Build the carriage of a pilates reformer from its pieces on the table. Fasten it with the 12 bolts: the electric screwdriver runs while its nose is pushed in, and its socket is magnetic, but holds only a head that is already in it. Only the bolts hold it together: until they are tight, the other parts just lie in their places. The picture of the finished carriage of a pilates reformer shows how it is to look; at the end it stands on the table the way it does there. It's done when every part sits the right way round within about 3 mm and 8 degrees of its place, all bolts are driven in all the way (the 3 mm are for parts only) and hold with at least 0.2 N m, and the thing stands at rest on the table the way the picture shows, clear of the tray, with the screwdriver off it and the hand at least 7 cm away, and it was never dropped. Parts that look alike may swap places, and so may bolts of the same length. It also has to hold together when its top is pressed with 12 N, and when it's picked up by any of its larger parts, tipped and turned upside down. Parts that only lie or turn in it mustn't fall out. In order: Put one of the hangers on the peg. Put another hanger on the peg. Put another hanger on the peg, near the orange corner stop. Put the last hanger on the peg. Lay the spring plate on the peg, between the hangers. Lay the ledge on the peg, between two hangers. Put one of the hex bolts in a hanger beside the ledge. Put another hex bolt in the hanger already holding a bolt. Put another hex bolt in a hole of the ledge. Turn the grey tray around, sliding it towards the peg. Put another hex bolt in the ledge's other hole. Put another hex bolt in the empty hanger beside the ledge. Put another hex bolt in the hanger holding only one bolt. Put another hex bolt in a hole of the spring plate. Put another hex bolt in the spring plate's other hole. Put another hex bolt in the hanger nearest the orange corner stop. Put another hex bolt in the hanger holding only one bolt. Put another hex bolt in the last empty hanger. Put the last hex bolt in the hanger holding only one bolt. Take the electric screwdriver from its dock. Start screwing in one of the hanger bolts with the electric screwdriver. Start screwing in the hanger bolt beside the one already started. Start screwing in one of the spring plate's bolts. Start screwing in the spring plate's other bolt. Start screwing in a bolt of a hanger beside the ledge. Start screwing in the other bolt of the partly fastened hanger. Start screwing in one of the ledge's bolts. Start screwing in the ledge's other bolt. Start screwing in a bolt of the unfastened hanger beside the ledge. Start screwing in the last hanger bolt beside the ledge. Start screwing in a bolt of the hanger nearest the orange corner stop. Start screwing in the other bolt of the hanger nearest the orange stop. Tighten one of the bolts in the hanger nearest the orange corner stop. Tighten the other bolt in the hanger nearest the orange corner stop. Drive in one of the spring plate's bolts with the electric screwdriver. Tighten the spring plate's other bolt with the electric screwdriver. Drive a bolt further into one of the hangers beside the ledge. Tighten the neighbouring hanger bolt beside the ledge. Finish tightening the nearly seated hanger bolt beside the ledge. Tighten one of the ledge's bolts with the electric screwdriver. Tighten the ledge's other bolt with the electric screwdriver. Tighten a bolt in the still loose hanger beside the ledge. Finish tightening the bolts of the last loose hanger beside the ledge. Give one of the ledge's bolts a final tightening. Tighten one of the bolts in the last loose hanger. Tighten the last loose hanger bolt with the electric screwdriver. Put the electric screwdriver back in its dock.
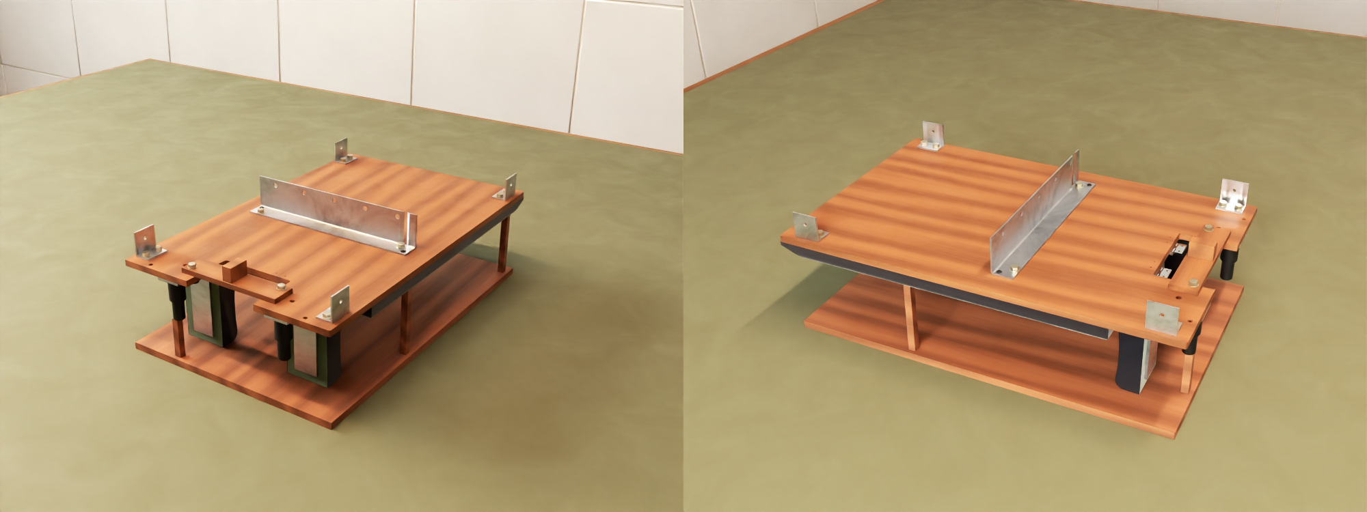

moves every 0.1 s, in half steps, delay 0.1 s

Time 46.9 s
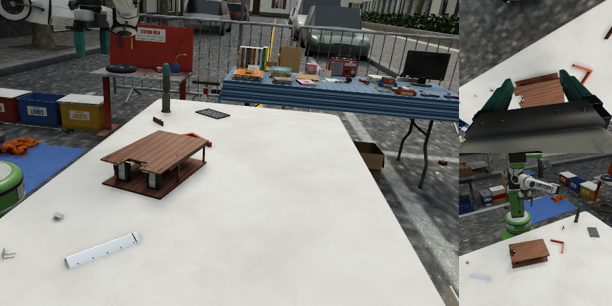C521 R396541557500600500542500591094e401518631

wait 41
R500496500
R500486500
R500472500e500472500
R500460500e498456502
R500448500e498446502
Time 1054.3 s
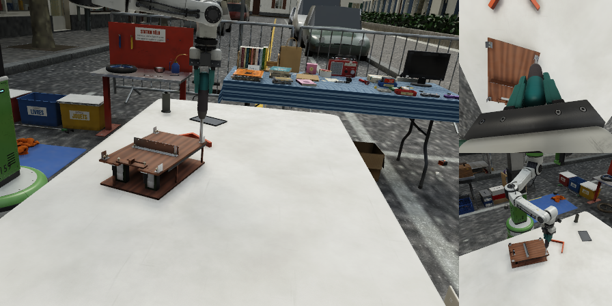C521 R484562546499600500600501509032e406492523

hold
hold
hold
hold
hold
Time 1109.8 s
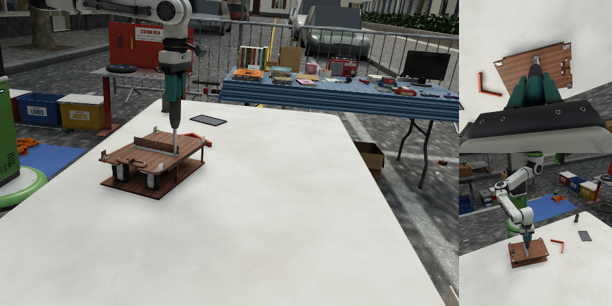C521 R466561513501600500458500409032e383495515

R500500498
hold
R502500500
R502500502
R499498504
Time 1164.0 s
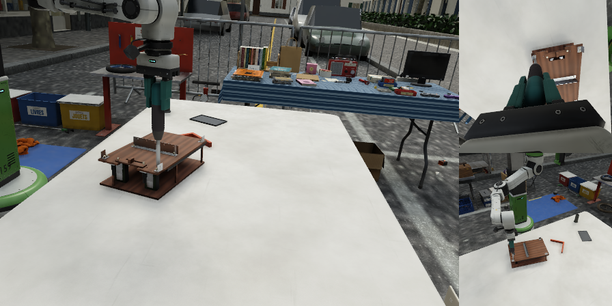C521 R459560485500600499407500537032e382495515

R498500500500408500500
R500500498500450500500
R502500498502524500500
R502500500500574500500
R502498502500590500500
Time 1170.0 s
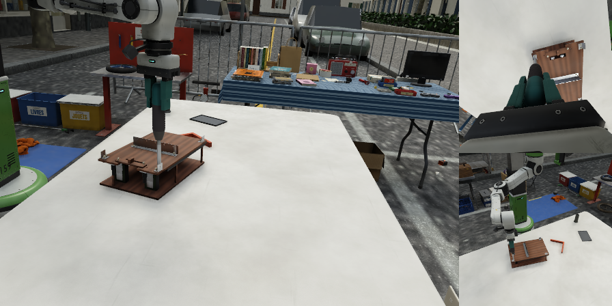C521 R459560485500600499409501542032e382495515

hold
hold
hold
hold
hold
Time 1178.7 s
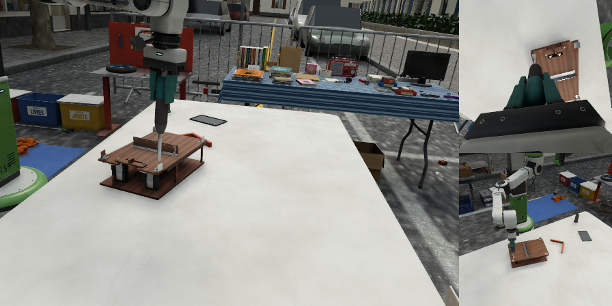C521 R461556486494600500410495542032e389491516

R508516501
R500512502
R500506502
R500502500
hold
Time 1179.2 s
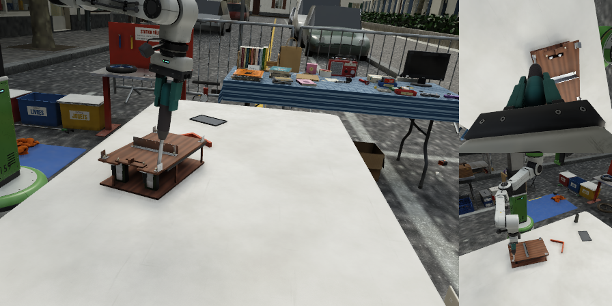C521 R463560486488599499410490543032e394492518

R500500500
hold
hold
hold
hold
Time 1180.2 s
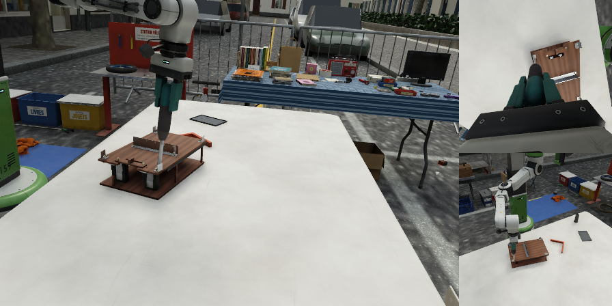C521 R463561486489599499410490543032e394492518

R482498499502500490500
R482500499502500490500
R482500499502500490500
R486500500501500492500
hold
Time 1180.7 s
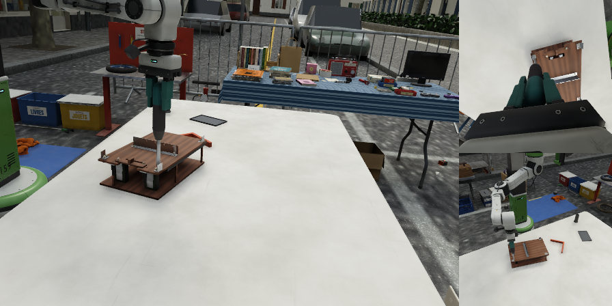C521 R459560485498600500409498542032e383495515

R500498502
R500492502
hold
R500492498
hold
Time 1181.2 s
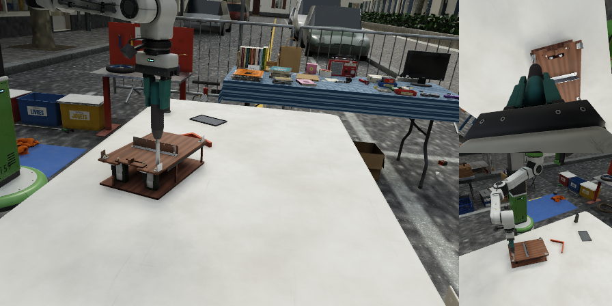C521 R458560486500600501409500542032e381495514

R502496498
R502498498
R502498498
R500500500
hold
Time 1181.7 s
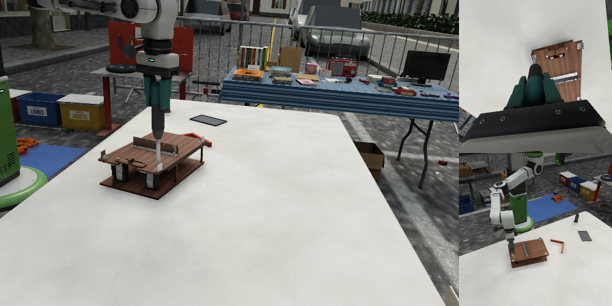C521 R459560485500600501409500542032e382495515

R500500500
R500500500
hold
hold
hold
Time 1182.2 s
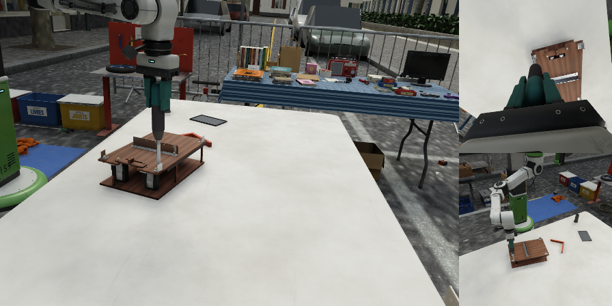C521 R459560485500600500409500542032e382495515

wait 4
R498500502
hold
R500502500
R500502500
hold
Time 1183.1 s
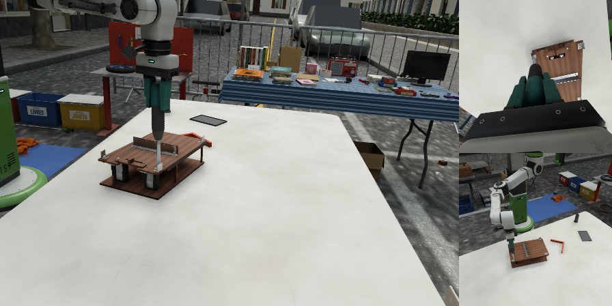C521 R459560485500600500409500542032e382495515

hold
hold
hold
hold
R500502502500498500500
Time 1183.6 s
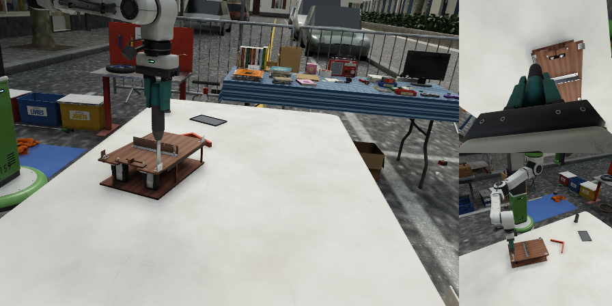C521 R459560485501600500409500542032e381495515

R498502500500468500500
R498500500500432502500
R498500498500412502500
R501502496500412502500
R502500498500470502500
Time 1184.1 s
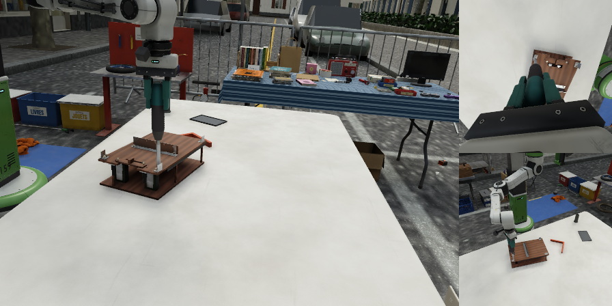C521 R459561485501600500400501493032e381494514

R502500500500544502500e506508503
R500500502500584500500
R497500504500590500500
R497496504502560502500
R497494504502526502500
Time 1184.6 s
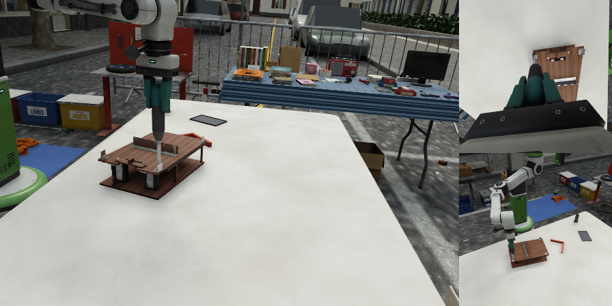C521 R459561485501600500407501538032e381495515

R498494502500536500500
R496494499500566500500
R498498500500556500500
R500502500
R502502500500474500500
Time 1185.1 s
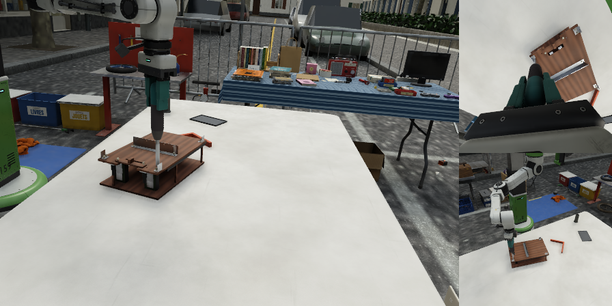C521 R458560485500600500428500569032e381496515

R504500499500434500500
R502498500500442500500
R502496502
R500496500500526498500
R500496500500566500500
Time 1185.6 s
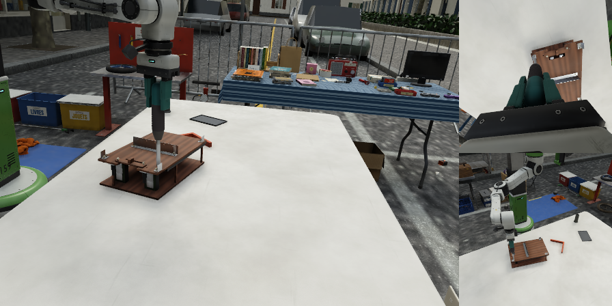C521 R459560485500600500410500543032e382495515

R498498500500558500500
R498502502500522500500
R498502500500474500500
R498500500500434500500
R498500500500442500500
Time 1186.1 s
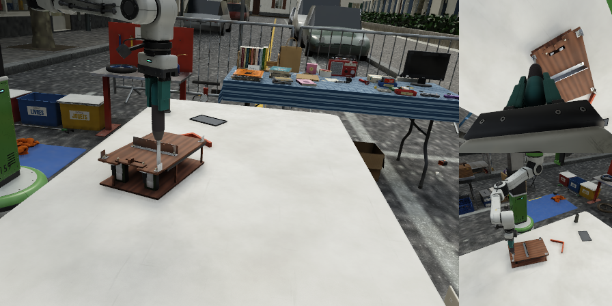C521 R459560485501600500419501558032e381495515

hold
R498500500502496502500
hold
R500500500500500502500
hold
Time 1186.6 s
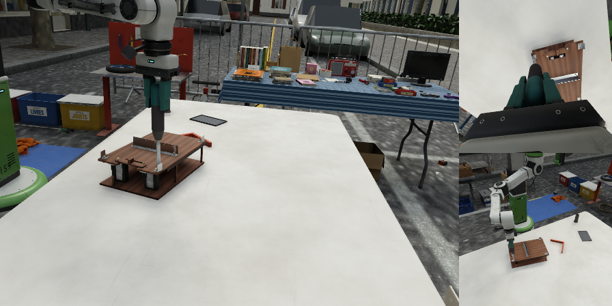C521 R458560485501600501409500542032e381495515

hold
hold
R500500500500482500500
R502500500500446500500
R502500500500418502500
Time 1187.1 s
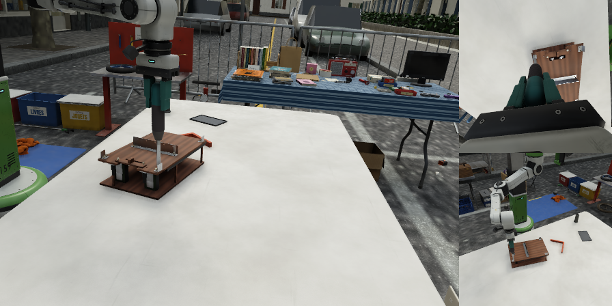C521 R459560485501600500405501532032e382495515

R502500500500410502500
R500500502500444500500
R497500504502514500500
R497500504502570500500e498512502
R498500502502590500500
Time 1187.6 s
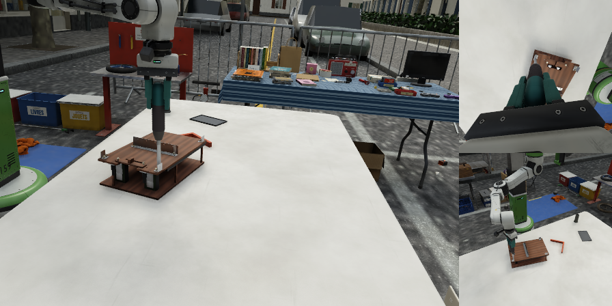C521 R459560485501600500400501500032e382494515

R498498500502576502500
R498496498502540502500
R500494500500530500500
R500494500500556500500
R500496500500564500500
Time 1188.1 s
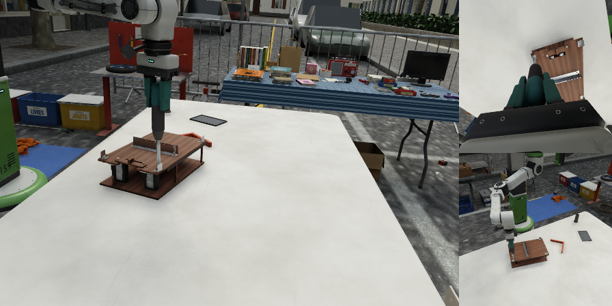C521 R459560485500600500412500547032e382495515

R502500502500536500500
R500502502500492500500
R500500500500446500500
R498498500500436500500
R498496500500462500500
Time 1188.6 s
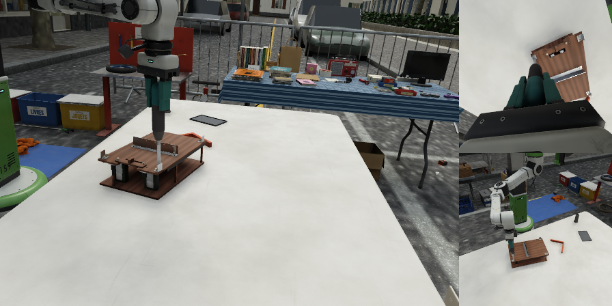C521 R459560485500600500414500551032e382495515

R498494500500506500500
R500494498500554500500
R500496500500564500500
R500502502500538500500
R502502502500494500500
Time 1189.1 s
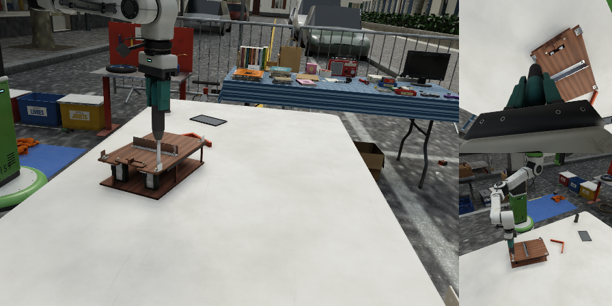C521 R459560485500600500428500569032e382495515

R502500500500446500500
R500500500500434500500
R500500502502462500500
hold
R500500502
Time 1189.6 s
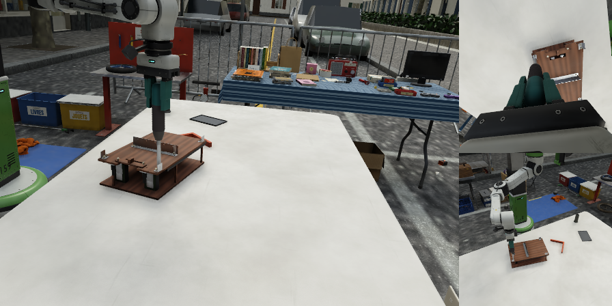C521 R459561485500600500409500542032e382495515

hold
hold
hold
R498500502500492500500
R498500502500458500500
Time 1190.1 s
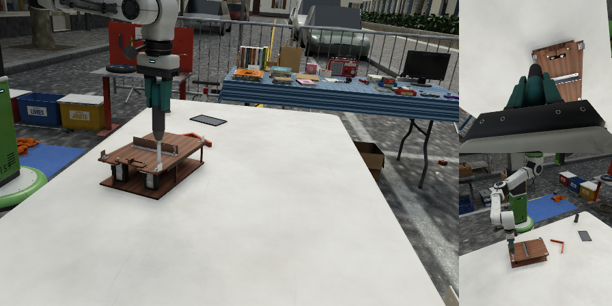C521 R459561485500600500409500542032e382495515

R496500499502424500500
R498500498502410500500
R498500498502426502500
R498500500500492502500
R498500500500558502500
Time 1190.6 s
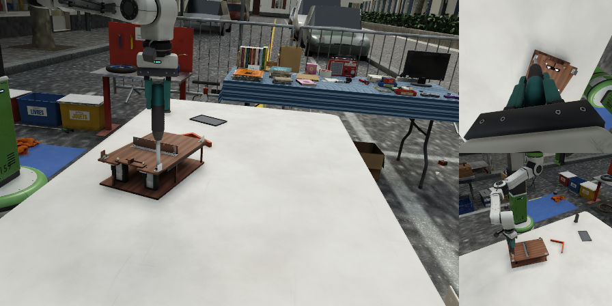C521 R459561485500600500401500484032e382494514

R500500500500588500500e502512502
R502498500500584500500
R500496502500550502500
R498492502500526502500
R498494502500544500500
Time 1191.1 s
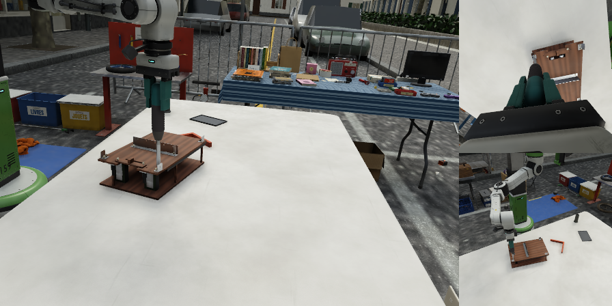C521 R459561485500600500409500541032e382496515

R498496502500566498500
R498500502500548500500
R498500500500508500500
R500500498500460500500
R500500498500432500500
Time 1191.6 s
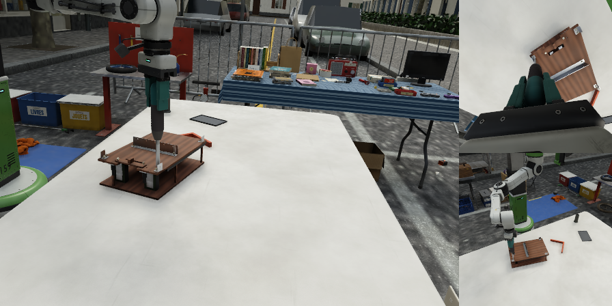C521 R458560485500600500428500569032e381496515

R502496498500452500500
R502494500500492500500
R502494500500540500500
R500496500500566500500
R500500502500548500500
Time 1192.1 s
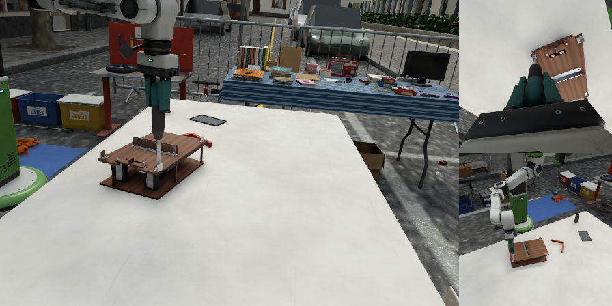C521 R459560485500600500420500560032e382495515

R500502502500508500500
R500500500500460500500
R498500500500434500500
R498500500500452502500
R498500500500482502500
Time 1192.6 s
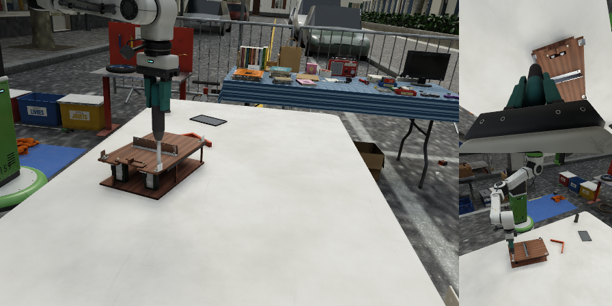C521 R459561485501600500413501549032e381495515

hold
hold
hold
hold
hold
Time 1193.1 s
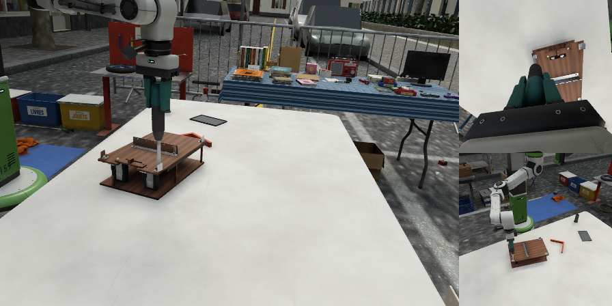C521 R459561485501600500409501542032e381495515

R498500502500482502500
R500500502500446502500
R500500502500418502500
R502500502500410502500
R502500502502444502500
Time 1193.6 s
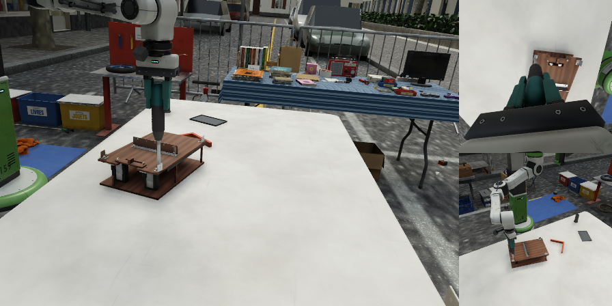C521 R459561485501600500400501499032e382494514

R501500504502514502500
R499500504502570500500
R497500504502590500500
R495498503502576500500e498512502
R496496501502540500500
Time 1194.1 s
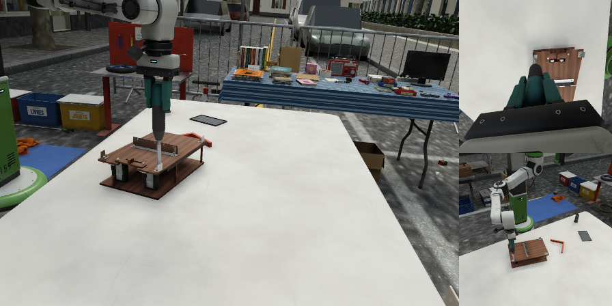C521 R459561485501600499403501526032e382494514

R498494500502528500500
R500496500502554500500
R502498500500564500500
R500502500500538500500
R502502500500494500500
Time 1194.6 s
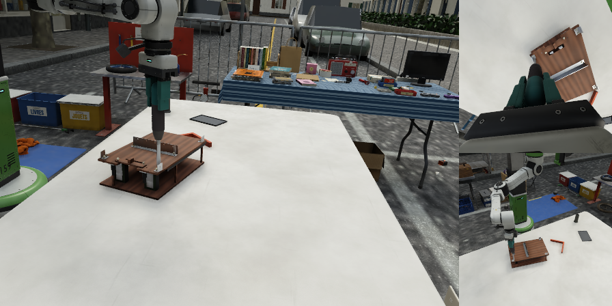C521 R459560485500600500426500567032e381496515

R502502500500446500500
R500500500500434500500
R500498502500462500500
R500496502500506500500
R498496502500552500500
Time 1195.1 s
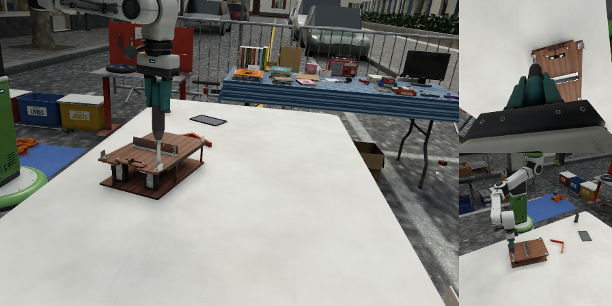C521 R459560486500600500410500544032e382495515

R498496500500566498500
R498500500500538498500
R500502498500494500500
R500500498500448500500
R500500500500436500500
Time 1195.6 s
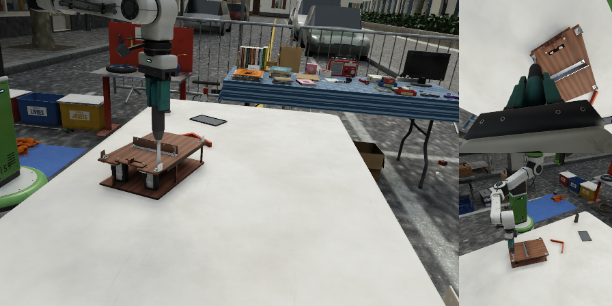C521 R459560485500600500422500563032e381496515

R500500500500462500500
R500500500500488500500
hold
hold
hold
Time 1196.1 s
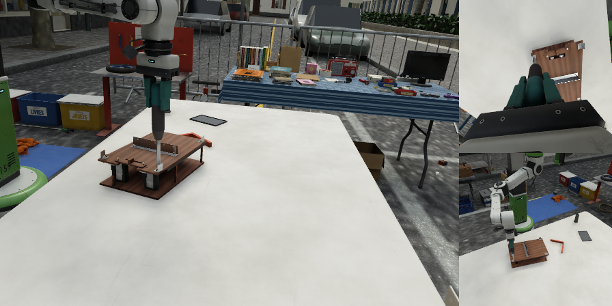C521 R459560485500600500409500542032e382495515

hold
hold
hold
hold
hold
